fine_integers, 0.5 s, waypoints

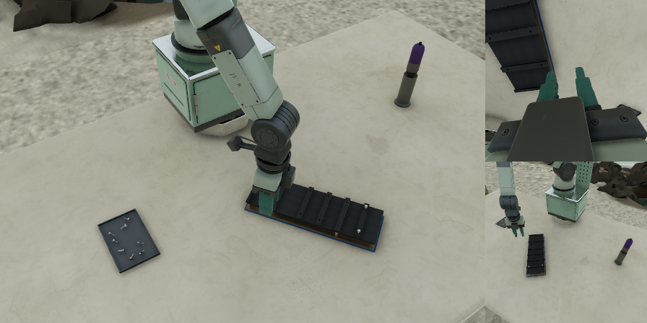R 428 -115 108, -2 -1 -100, 60 -80 0, 30. Camera 944 -500 898, -59 36 -72, 53 85 -1
42776,-11458,10821,29772,9872,-335,2999

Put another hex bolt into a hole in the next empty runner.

30745,-27046,10292,27235,9440,-7321,2999
